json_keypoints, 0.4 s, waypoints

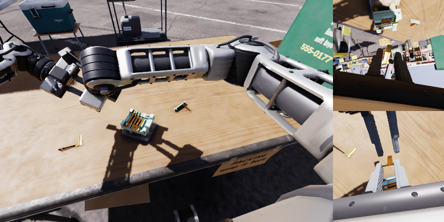R 478 90 192, 58 28 -76, 74 -57 36, 23. L 512 119 181, -34 -77 -54, 74 -57 36, 24. Base. Head -15 49. Camera 115 -20 492, 63 -17 -75, -26 -97 0
{"right": {"points": [407.9, 56.9, 283.9, 462.1, 102.1, 184.5, 493.6, 77.7, 199.7]}, "left": {"points": [552.7, 211.4, 245.1, 527.9, 106.2, 188.6, 495.9, 131.2, 172.8]}, "base": [0.0, 0.0, 0.000], "head": [-0.263, 0.855]}

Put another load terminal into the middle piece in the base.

{"right": {"points": [426.0, 33.6, 281.5, 465.3, 68.7, 172.2, 494.1, 48.0, 182.0]}, "left": {"points": [546.9, 237.1, 256.0, 525.9, 144.8, 179.0, 499.3, 175.0, 162.4]}, "base": [0.0, -0.1, 0.000], "head": [-0.260, 0.856]}
